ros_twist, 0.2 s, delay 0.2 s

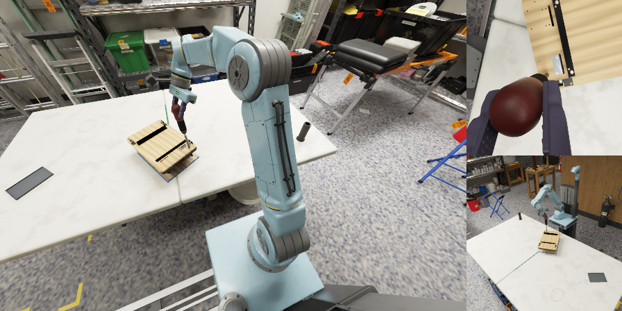R 549 197 297, -24 45 -86, 89 47 0, 34. Base. Camera 11 159 646, 59 -21 -78, -34 -94 0

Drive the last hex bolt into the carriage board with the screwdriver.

twist: {linear: {x: 0.000, y: 0.000, z: 0.000}, angular: {x: 0.00, y: 0.00, z: 0.00}}
gripper: {position: 0.026}
cmd_vel: {linear: {x: 0.000, y: 0.000}, angular: {z: 0.00}}
